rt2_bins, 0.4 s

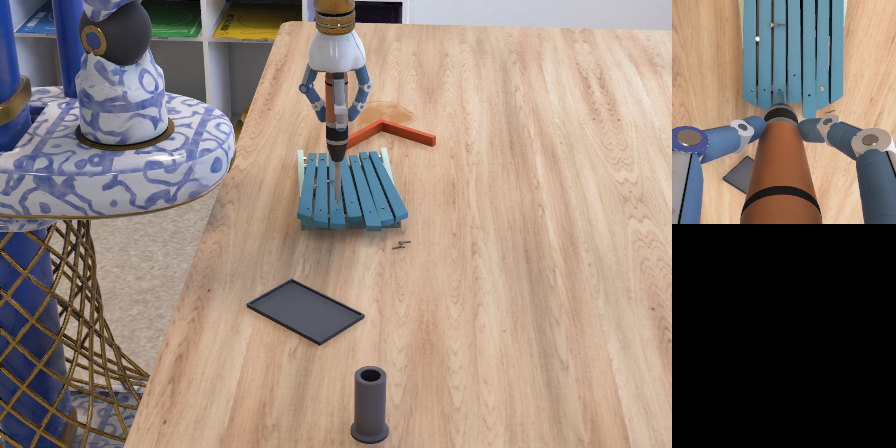R 409 -16 201, 3 6 -100, 92 -39 0, 29, tips 0 -25 145, 18 11 144, -18 12 144. Base. Camera 531 -1639 903, -7 87 -48, 100 8 0

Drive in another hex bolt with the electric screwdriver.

0 128 128 126 128 128 128 230 128 128 128 128 128 128 128 128 128 128 128 128
